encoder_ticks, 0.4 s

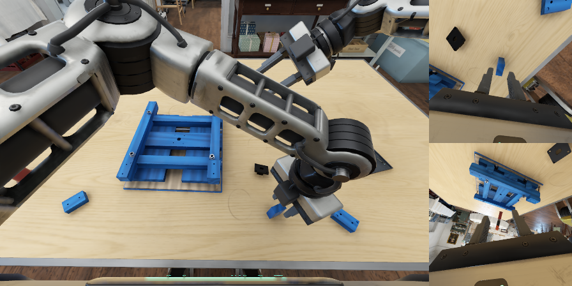R joints 113 49 -117 93 -29 56 77, 472 -116 233, -3 75 -67, -84 -38 -39, 49. L joints 97 -19 -105 95 -85 73 45, 237 -155 82, 0 0 -100, -93 -38 0, 32. Torso joints 352. Base. Head 0 52. Camera 115 0 458, 61 0 -79, 0 -100 0
3332,2605,712,3105,1715,2688,2920,49,3147,1833,859,3133,1078,2881,2559,32,352,0,0,2048,2049,2640

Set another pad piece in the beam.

3332,2606,712,3105,1715,2689,2920,49,3144,1834,854,3133,1074,2878,2558,32,352,0,0,2048,2049,2640
